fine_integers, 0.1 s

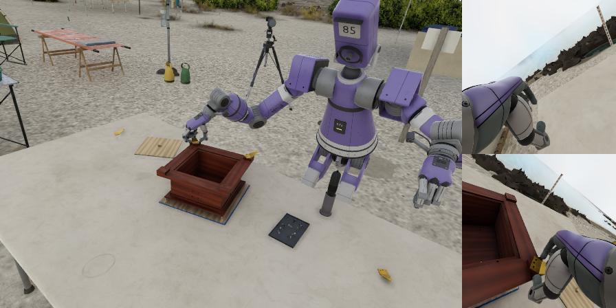R 472 -469 145, 3 -2 -100, 87 -49 3, 22, tips 16 21 106, 17 72 107, 6 43 74, -10 40 66. L 580 370 322, 35 2 -94, -94 -7 -35, 24, tips 16 -20 107, 16 -74 108, 6 -43 74, -10 -40 66. Base. Camera 1335 343 763, -71 -51 -49, -61 79 7
47233,-46890,14486,26837,15726,212,2200,1635,2065,10616,1665,7195,10749,606,4334,7406,-1005,4010,6591,57955,36995,32217,-20984,19477,-3524,2368,1609,-2018,10673,1629,-7435,10778,629,-4337,7426,-1017,-4042,6607,0,0,0

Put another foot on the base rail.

47224,-46915,14391,26837,15728,202,2351,1647,1977,10652,1669,7355,10747,607,4336,7418,-1008,3971,6577,57943,36980,32215,-20983,19478,-3520,2412,1634,-1963,10648,1612,-7473,10758,630,-4338,7437,-1017,-4045,6591,-3,18,0
